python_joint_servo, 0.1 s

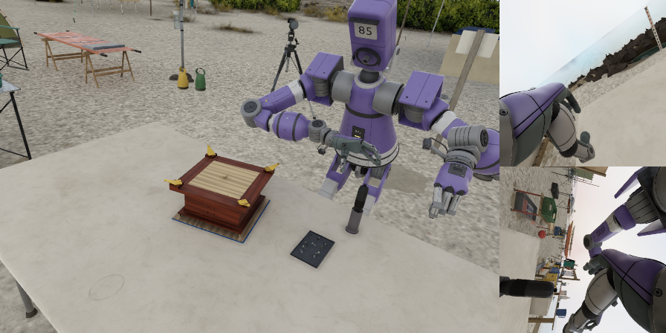R joints 82 43 -93 143 -17 -23 7, 312 112 246, 69 65 -32, -56 76 32, 96, tips 15 -12 123, 21 106 124, 4 106 126, -13 107 122. L joints 71 67 -25 108 50 -67 33, 588 369 322, 35 2 -94, -94 -7 -35, 24, tips 16 -19 107, 17 -74 108, 6 -44 74, -10 -40 66. Torso joints 425. Base. Camera 1339 376 763, -71 -50 -49, -61 79 7
right.servo_j([1.424, 0.746, -1.629, 2.504, -0.305, -0.409, 0.117])
right.gripper.move(0.096)
right.move_thumb(0.015, -0.012, 0.123)
right.move_index(0.021, 0.106, 0.124)
right.move_middle(0.004, 0.106, 0.126)
right.move_ring(-0.013, 0.107, 0.122)
left.servo_j([1.238, 1.165, -0.431, 1.884, 0.865, -1.164, 0.576])
left.gripper.move(0.024)
left.move_thumb(0.016, -0.019, 0.107)
left.move_index(0.017, -0.074, 0.108)
left.move_middle(0.006, -0.044, 0.074)
left.move_ring(-0.010, -0.040, 0.066)
torso.move(0.425)
base.move(0.000, 0.000, 0.000)

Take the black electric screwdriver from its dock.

right.servo_j([1.254, 0.750, -1.652, 2.405, -0.556, -0.291, -0.028])
right.move_thumb(0.016, -0.012, 0.123)
right.move_middle(0.004, 0.106, 0.125)
left.move_index(0.017, -0.073, 0.107)
left.move_ring(-0.010, -0.040, 0.065)
